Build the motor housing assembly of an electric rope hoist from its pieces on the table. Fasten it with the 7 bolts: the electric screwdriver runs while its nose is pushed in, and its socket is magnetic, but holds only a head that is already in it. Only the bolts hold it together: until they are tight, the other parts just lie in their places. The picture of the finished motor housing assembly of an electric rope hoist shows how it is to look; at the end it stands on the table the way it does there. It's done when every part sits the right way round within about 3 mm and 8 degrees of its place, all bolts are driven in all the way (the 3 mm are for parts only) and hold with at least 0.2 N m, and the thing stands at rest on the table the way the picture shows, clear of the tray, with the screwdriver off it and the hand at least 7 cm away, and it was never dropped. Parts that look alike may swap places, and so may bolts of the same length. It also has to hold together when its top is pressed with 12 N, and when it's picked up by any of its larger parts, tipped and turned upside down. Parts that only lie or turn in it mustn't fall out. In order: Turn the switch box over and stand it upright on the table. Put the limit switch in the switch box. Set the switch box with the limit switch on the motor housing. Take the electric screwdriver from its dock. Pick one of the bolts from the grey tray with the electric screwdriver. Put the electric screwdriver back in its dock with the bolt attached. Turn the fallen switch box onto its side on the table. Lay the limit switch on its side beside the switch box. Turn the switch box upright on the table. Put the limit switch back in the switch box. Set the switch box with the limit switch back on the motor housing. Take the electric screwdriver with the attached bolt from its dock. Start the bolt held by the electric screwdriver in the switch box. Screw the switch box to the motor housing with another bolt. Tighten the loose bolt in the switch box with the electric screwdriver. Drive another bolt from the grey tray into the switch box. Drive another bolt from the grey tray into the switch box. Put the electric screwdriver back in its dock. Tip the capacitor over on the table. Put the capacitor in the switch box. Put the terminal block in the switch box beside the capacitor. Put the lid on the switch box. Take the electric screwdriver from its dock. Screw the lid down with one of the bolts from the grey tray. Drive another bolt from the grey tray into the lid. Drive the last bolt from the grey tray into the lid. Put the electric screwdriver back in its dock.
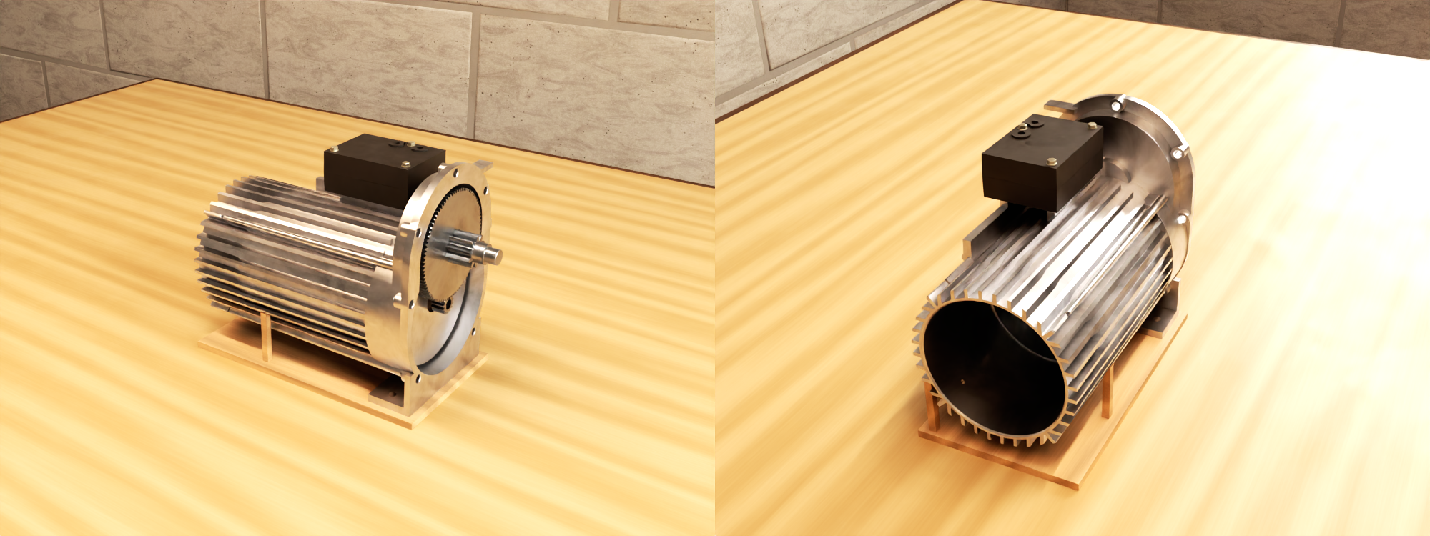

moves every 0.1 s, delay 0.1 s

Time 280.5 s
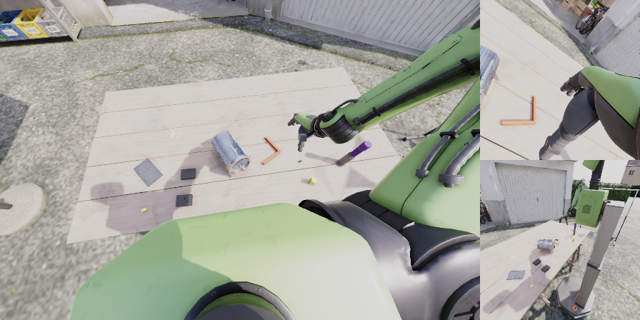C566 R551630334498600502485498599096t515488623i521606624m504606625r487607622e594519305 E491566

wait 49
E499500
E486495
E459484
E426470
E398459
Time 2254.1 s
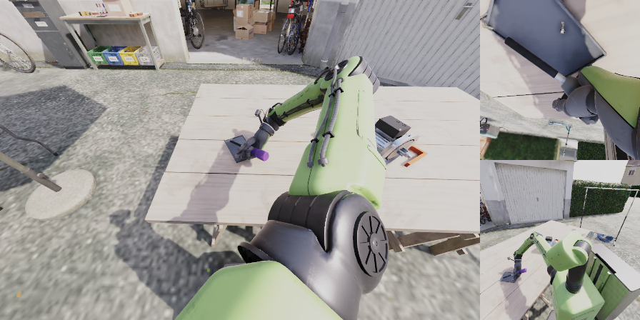C550 R495615356418494443507598479000t525560620i516560624m506538571r490535565e560543341 E452550

R489501504504497494500
R493501503503499497500
hold
hold
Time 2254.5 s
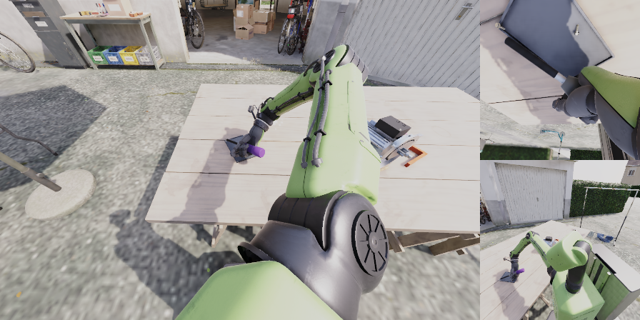C550 R491615358420502439515598484000t525560620i516560624m506538571r490535565e553539344 E452550

R499500500500500499500
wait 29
Rt491523485
hold
hold
hold
hold
hold
hold
hold
hold
hold
hold
hold
hold
hold
hold
hold
R499499501
R499496501
R499494500
hold
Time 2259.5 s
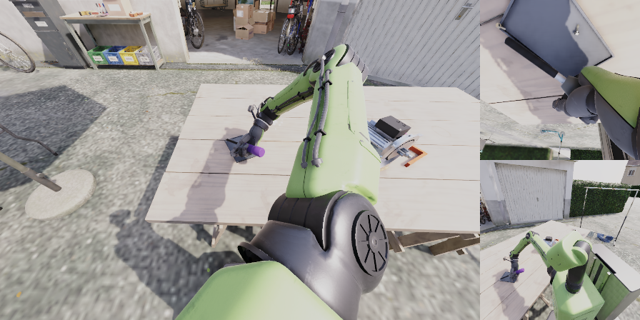C550 R491615358421502439515597483000t525560620i516560624m506538571r490535565e553538344 E452550

hold
hold
hold
R499499501
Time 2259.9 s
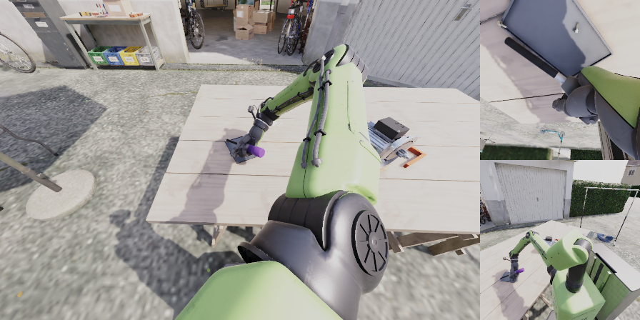C550 R491615357420502439515597483000t525560620i516560624m506538571r490535565e553539344 E452550

hold
hold
R499499502500501499500
R497496505499505500500
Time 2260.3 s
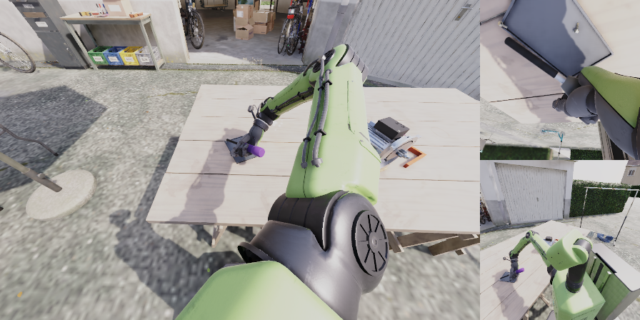C550 R491615358420502439515597483000t525560620i516560624m506538571r490535565e553539344 E452550

R495491508498509500500
R494487511496512501500
R493484513495514502500
R493483514494515502500
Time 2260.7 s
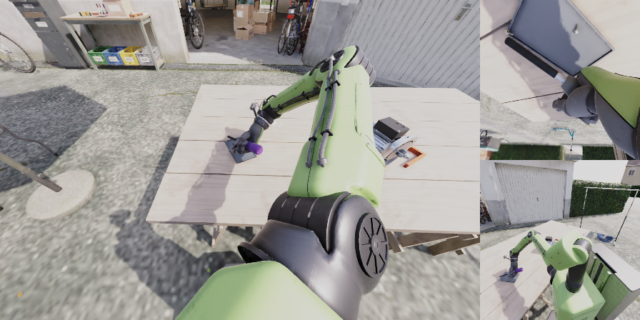C550 R490612361414499450512597478000t525560620i516560624m506538571r490535565e558539342 E452550

R494482514492515503500
R493481513492514503500
R492480513491513504500
R492480512490513505500
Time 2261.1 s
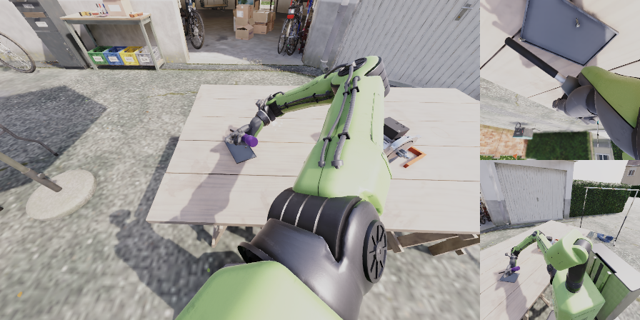C550 R486604368405491470501594466000t525560620i516560624m506538571r490535565e566542338 E452550

R493482511490512505500
R493482511490512505500
R492481511489511506500
R492480510488510506500
